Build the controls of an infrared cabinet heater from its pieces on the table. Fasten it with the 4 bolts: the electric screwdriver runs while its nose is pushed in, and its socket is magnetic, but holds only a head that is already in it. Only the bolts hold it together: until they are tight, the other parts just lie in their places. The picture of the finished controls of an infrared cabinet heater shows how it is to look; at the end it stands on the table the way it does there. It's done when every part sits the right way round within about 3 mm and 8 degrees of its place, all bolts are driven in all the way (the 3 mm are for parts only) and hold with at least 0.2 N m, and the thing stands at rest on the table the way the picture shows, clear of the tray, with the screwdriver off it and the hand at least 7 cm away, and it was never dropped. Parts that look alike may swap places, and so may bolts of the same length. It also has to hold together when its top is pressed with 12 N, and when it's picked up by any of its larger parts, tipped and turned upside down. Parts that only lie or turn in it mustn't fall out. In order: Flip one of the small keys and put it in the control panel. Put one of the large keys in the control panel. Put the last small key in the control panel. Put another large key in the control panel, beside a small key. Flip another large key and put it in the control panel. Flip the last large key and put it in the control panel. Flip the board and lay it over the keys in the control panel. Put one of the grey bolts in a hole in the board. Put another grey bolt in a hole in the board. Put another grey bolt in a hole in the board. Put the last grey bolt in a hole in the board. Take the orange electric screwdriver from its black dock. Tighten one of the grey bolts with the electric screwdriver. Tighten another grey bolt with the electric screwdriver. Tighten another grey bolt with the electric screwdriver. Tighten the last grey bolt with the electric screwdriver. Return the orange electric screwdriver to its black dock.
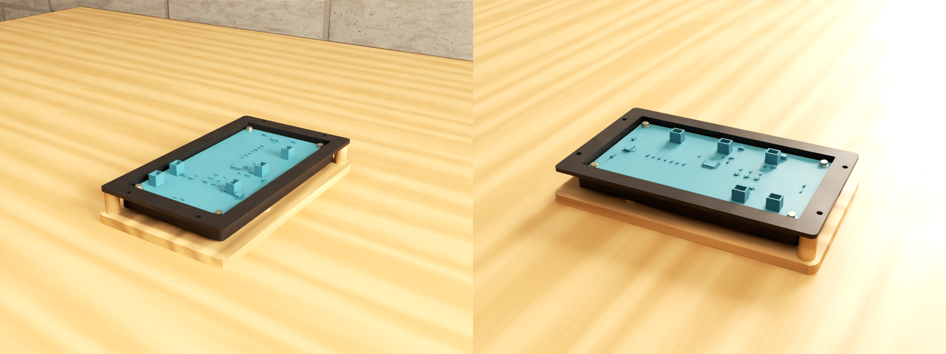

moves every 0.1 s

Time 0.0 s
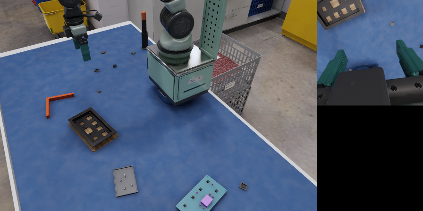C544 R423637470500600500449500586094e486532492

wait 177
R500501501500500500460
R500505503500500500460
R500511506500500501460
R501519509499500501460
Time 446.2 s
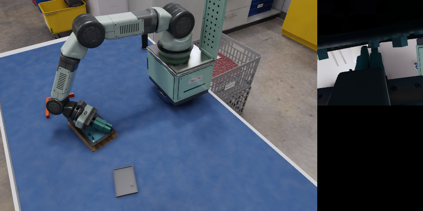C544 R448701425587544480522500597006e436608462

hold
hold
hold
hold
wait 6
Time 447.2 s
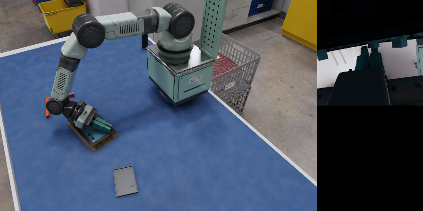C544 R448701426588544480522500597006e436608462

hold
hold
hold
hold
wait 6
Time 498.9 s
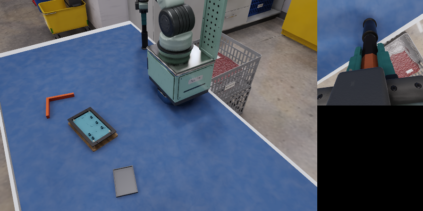C544 R477671609500600500492500600027e486550557

R499486500
R499474500
R500463501
R500456500
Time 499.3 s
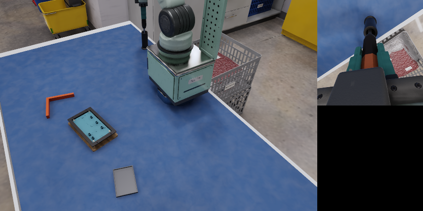C544 R477659609500600499492501600027e488546552

R499450499
R498450498
R497454497
R493464491499500499500
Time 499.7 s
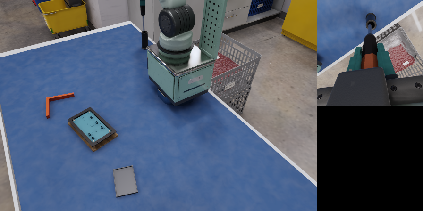C544 R476641608500600500492500600027e493538542

R486478481498500497500
R479489471497500496500
R473494461496500495500
R470496457496500495500
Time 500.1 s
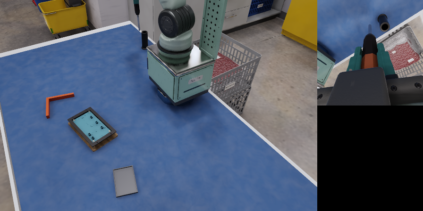C544 R467635594506600495492505600027e492535534

R468497455496499495500
R468498455495500495500
R469498453496500495500
R472499452497500495500
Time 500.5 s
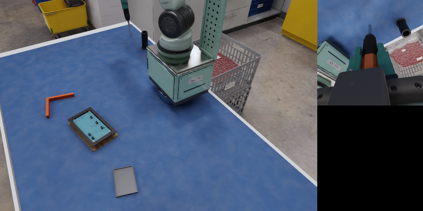C544 R454634575514599490492511599027e488534527

R474500450497500496500
R476500450498500496500
R478500450499500497500
R481501450500500497500
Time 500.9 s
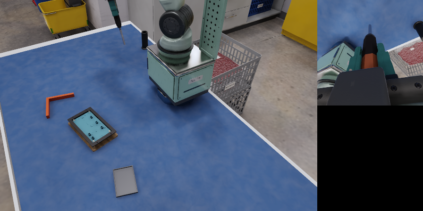C544 R445635554519597489493513599027e487533519

R483502448501499498500
R486502447502499498500
R488502446503500499500
R490503446503500499500
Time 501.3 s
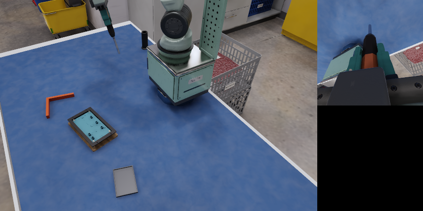C544 R439636532522597493493509599027e487531512

R491504447503500500500
R491504446504499500500
R491503446504499500500
R491503447503500500500
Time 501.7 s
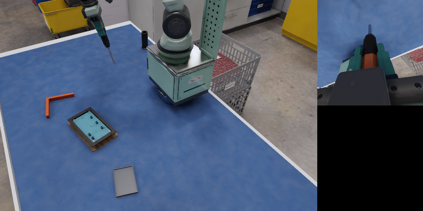C544 R436638509522598499492503600027e487531505

R491504448503500500500
R493505448503500500500
R496505447503499501500
R499506445
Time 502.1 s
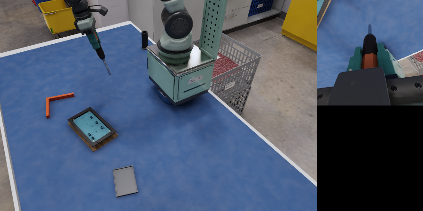C544 R433640487521598504491498600027e484532498

R501507447501500502500
R503508445501500503500
R505509446501500504500
R509509446499500505500
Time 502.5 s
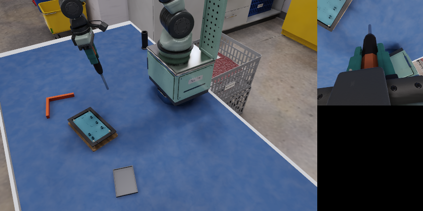C544 R435644464516599505491496600027e482534490

R512510446498500506500
R514510448498500506500
R515510447498500506500
R514509451498500506500
